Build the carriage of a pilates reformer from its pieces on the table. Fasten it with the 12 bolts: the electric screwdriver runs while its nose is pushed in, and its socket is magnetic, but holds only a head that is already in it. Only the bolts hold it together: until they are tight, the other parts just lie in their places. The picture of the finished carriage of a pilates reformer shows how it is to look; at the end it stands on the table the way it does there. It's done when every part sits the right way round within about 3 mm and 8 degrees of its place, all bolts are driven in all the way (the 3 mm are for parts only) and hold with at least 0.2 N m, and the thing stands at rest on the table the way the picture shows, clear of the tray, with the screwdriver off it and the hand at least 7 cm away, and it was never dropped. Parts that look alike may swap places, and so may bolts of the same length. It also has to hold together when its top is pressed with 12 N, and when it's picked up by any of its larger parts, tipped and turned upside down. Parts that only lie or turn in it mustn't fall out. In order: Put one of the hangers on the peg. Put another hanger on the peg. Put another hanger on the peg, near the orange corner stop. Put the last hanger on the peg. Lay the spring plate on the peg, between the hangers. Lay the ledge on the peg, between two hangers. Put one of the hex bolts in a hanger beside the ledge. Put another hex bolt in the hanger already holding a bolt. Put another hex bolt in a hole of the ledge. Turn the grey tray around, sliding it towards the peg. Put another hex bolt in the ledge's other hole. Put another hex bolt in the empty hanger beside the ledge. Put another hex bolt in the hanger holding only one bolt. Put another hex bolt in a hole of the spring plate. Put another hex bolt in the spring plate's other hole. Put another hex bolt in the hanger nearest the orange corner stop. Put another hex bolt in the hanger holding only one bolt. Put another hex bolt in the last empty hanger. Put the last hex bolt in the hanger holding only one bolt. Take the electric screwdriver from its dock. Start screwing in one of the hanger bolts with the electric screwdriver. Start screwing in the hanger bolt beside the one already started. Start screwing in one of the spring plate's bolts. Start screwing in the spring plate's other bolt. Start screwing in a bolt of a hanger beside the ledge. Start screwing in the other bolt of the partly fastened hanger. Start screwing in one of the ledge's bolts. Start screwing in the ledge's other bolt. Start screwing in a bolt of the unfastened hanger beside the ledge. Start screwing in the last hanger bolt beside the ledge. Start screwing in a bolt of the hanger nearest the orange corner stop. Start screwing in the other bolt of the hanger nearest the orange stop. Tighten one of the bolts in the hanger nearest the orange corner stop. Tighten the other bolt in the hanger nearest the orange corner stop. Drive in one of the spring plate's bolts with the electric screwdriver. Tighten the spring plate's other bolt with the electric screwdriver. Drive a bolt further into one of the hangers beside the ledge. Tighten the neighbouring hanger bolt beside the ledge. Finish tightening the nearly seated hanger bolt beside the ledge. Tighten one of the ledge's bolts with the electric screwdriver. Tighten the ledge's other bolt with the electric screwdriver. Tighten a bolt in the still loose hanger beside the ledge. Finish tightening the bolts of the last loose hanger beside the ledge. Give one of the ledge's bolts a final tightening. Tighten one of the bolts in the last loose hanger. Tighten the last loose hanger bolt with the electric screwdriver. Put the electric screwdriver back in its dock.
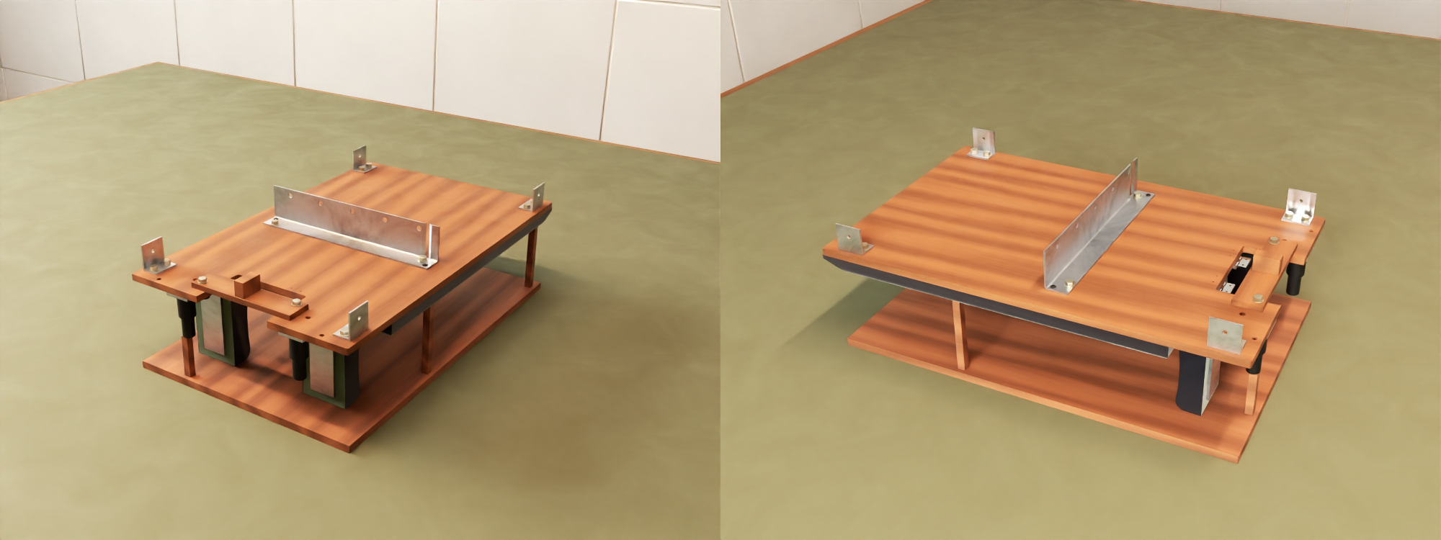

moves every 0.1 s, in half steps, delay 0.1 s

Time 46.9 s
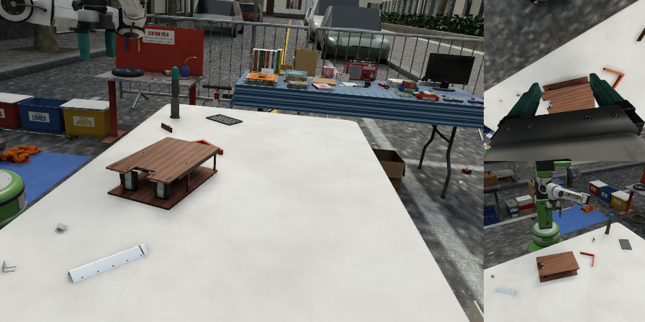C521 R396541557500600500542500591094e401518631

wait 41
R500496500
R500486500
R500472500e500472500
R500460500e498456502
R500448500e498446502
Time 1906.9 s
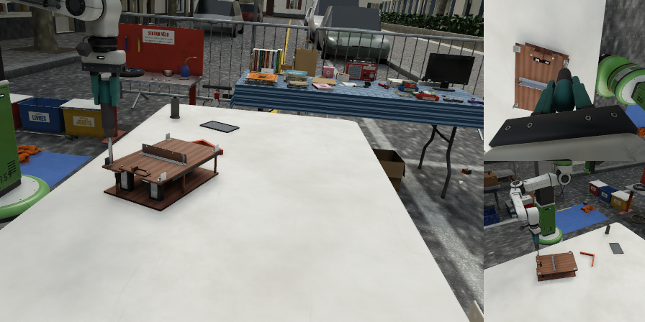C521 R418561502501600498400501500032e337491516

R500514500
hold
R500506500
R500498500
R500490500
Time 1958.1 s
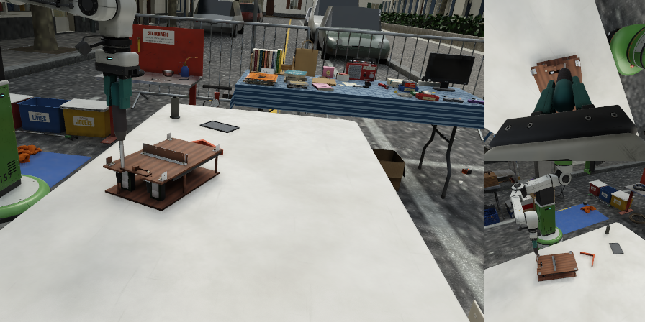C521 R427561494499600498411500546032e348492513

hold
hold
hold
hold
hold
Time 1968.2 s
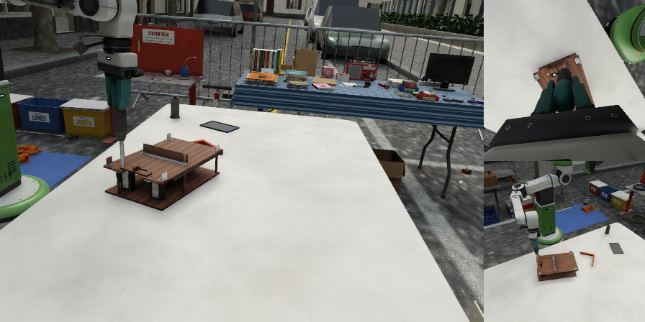C521 R427561495498600498422500562032e348492513

hold
hold
hold
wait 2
R500498498
R500500500
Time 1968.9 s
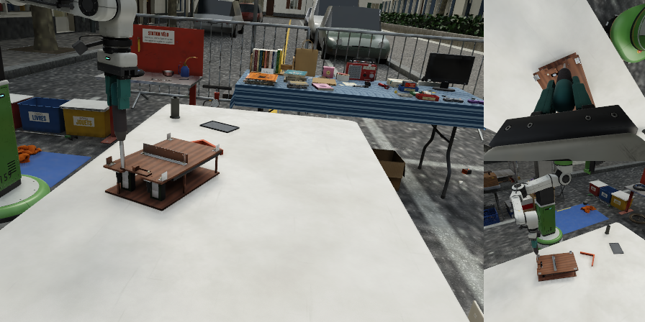C521 R427561494498600499422500563032e348492513

R498504500496502501500
R498508500
R498512498498502502500
R498510498498502502500
R498504498498504502500
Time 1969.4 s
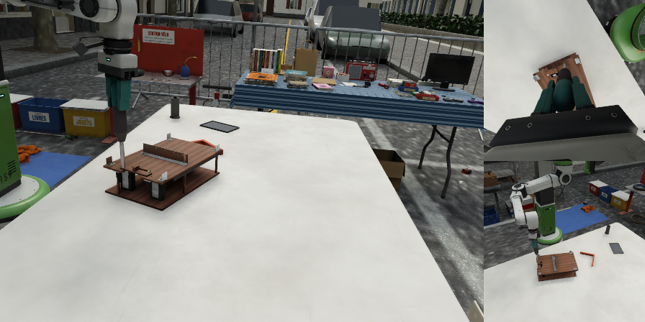C521 R427562495498600499423499563032e348492513

R500496500500500500500
R500498500
hold
hold
hold
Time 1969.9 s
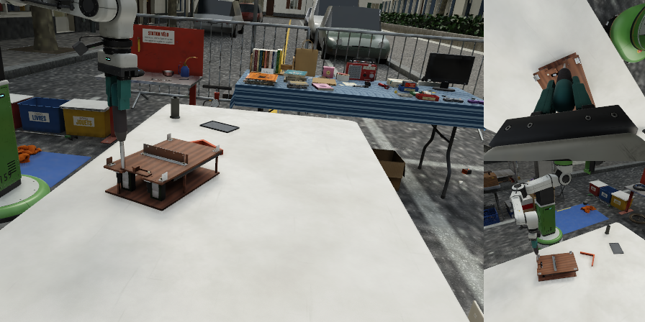C521 R427561495498600499422499563032e348492513

hold
hold
hold
R500500500500494500500
R500496500500490500500
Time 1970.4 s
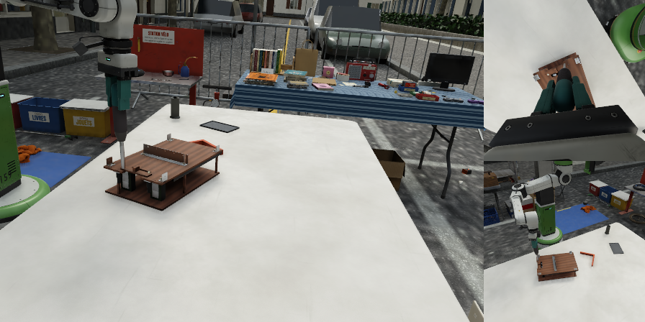C521 R427561495498600499422499563032e348492513

R500494500
R500490502
R498486502
R498486500
hold
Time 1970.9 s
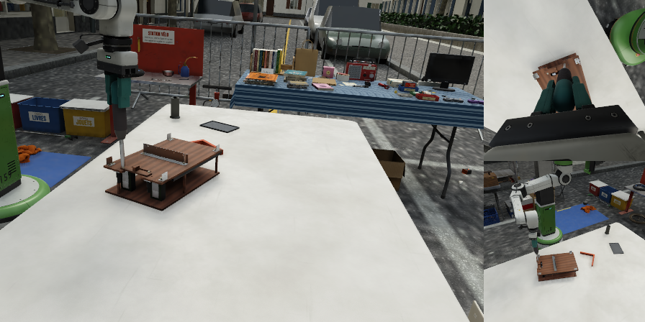C521 R427560495498600499420500560032e348491513

R500496500
hold
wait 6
R500498500500498500500
hold
hold
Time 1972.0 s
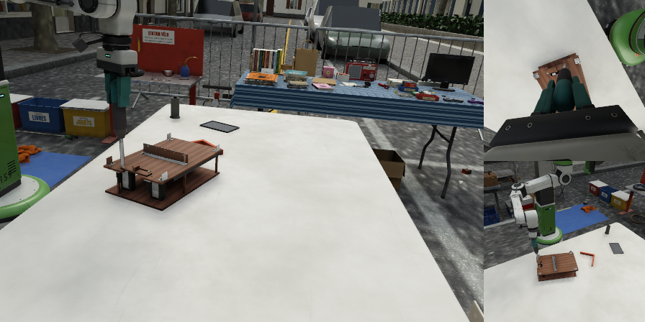C521 R427559495498600499419499559032e348491513

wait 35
R500494500
R502486500
R504478501
R510470500
R519466497
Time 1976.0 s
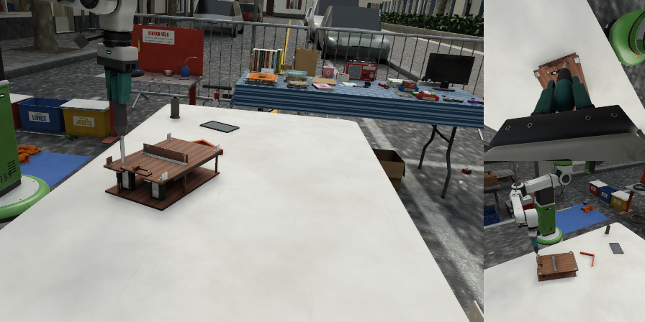C521 R428556495498600499419499559032e348490513

R525466494
R532472493498500500500
R540480493
R544490493
R544500491498500502500
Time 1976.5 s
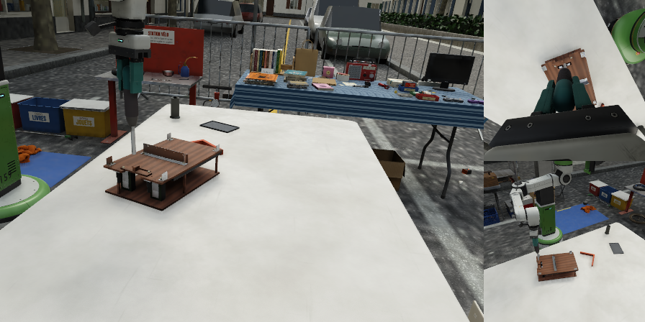C521 R436550493498600498419500559032e356486512

R540510491
R536518492
R527520495
R519516497
R511510498
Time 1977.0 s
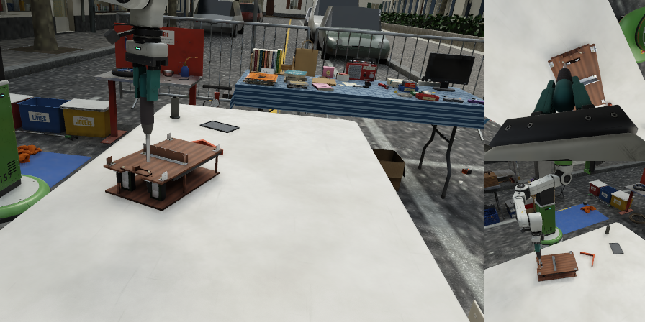C521 R446554491498600497419500559032e367487511

hold
R502498500
hold
hold
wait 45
R494498497
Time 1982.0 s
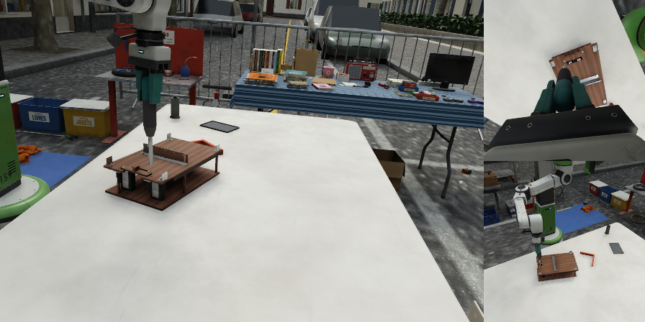C521 R447555491498600497419500559032e369488512

R490498490
R488502488
R493508493
R498512498
R500510500
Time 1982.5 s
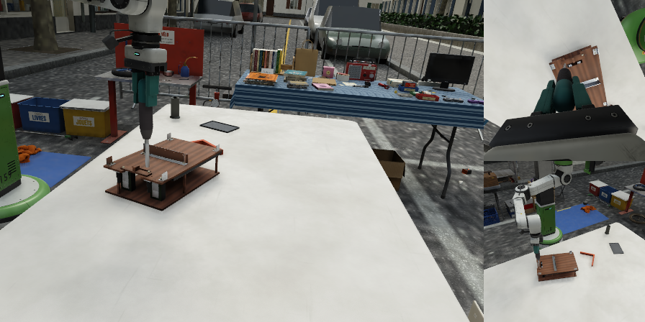C521 R445557489498600497419500559032e367489512

R498508502
R498506500
hold
R500500500
R500500500
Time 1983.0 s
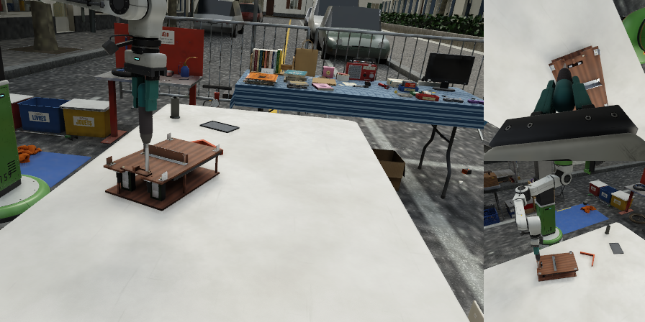C521 R445559488498600497419500559032e367490512

hold
hold
hold
hold
hold
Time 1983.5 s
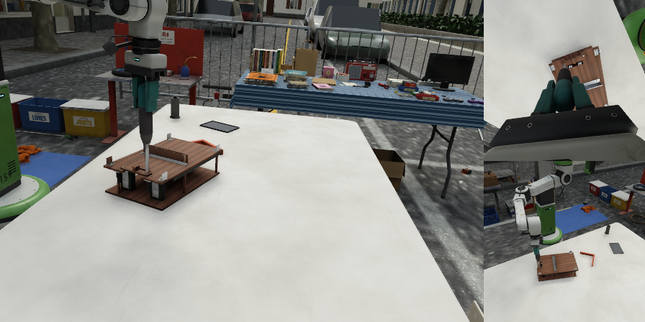C521 R445559488498600497419500559032e368490512

hold
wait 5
R498498500
R498500502
R500500502
hold
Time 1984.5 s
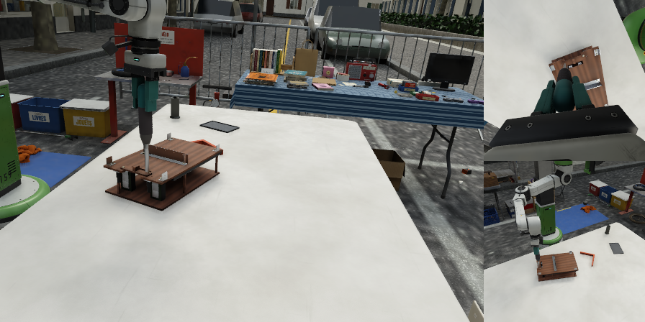C521 R445560488498600497419500559032e367490512

R500500500
hold
hold
hold
hold
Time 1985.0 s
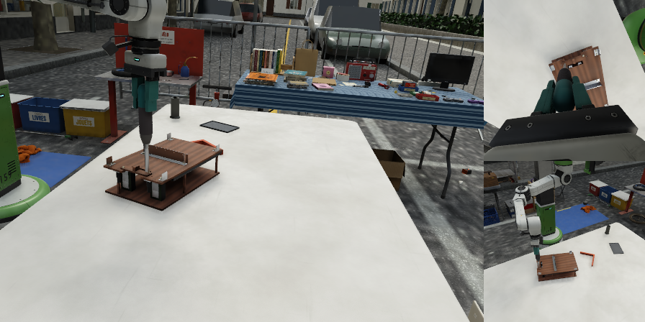C521 R445560488498600497419500559032e367490512

R500498502500522500500
R499498504500558500500
R499498504500584500500
R499498504500592500500
R502498502500550500500
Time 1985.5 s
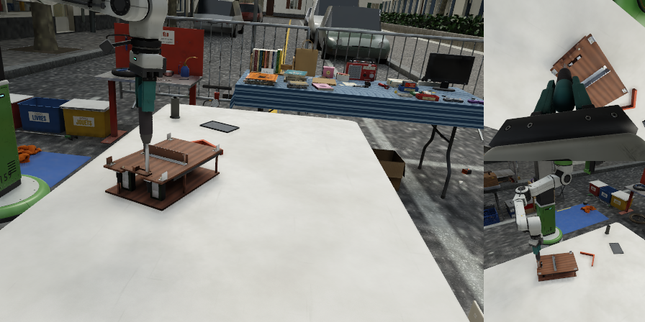C521 R445560489496600498454500589032e368491512

R502498498500476500500
R502498498500426500500
R502498498500410498500
R502498498500406498500
R502498500500406500500e494502501
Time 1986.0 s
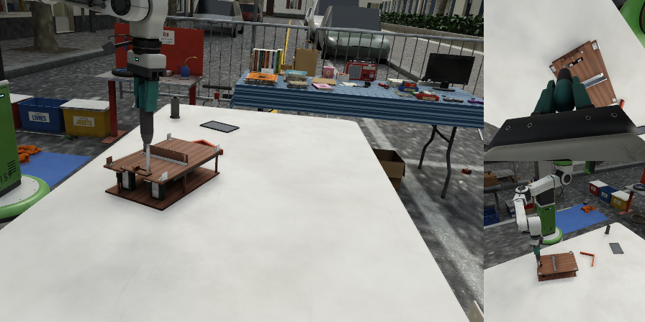C521 R445560489498600497424500565032e368490512

R502498502500408500500
R502498500500408500500
R500498500500450500500
R498498500500522500500
R498498500500574500500
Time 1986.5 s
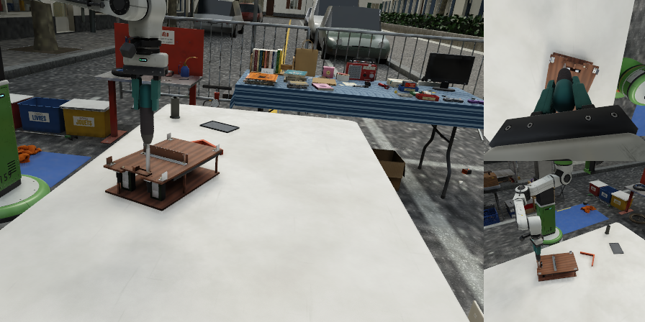C521 R446559489500600496400500507032e367490512

R498498500502592500500
R498498500500572500500
R498498500500534500500
hold
hold
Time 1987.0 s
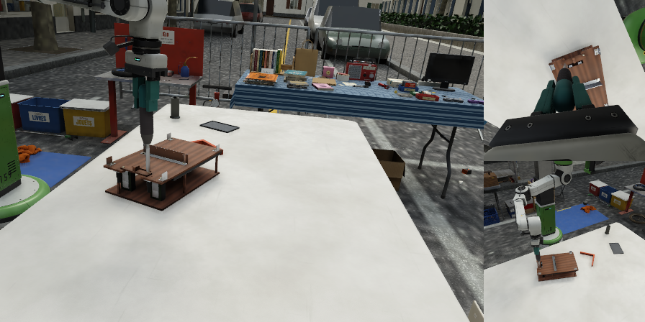C521 R445560489498600497419500559032e368490512

R500498502500500500500
hold
R500498500
hold
hold
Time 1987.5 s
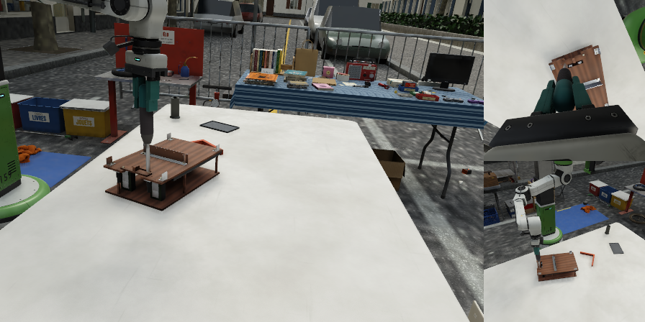C521 R445560489498600497419500559032e368490512

hold
R500500500
R498502500
R498506500
R500512500
